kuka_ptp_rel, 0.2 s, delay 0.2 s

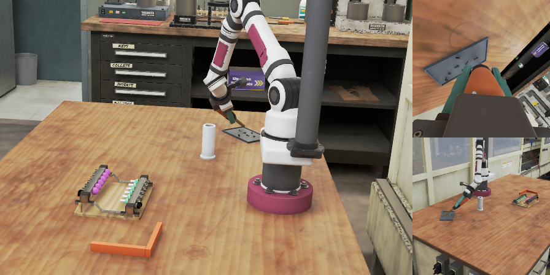R joints 59 45 110 -121 42 10, 142 -502 81, -21 -73 -65, 44 -67 60, 32. Camera 150 1472 652, 3 -95 -31, -100 -5 5

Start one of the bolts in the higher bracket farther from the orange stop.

PTP_REL {A1 -2.61, A2 -6.18, A3 1.80, A4 10.09, A5 -4.48, A6 -8.11}
GRIP(0.0)
